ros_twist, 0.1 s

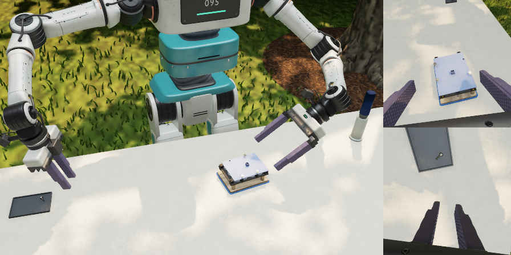R 357 -535 76, -3 25 -97, -89 44 14, 30. L 480 63 106, -6 -79 -61, -100 8 0, 128. Base. Camera 1190 -456 831, -75 28 -60, 35 94 0

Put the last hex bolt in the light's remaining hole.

right_twist: {linear: {x: -0.068, y: -0.227, z: -0.015}, angular: {x: -0.58, y: 0.39, z: -1.56}}
right_gripper: {position: 0.030}
left_twist: {linear: {x: 0.000, y: 0.000, z: 0.000}, angular: {x: 0.00, y: 0.00, z: 0.00}}
left_gripper: {position: 0.128}
cmd_vel: {linear: {x: 0.000, y: 0.000}, angular: {z: 0.00}}
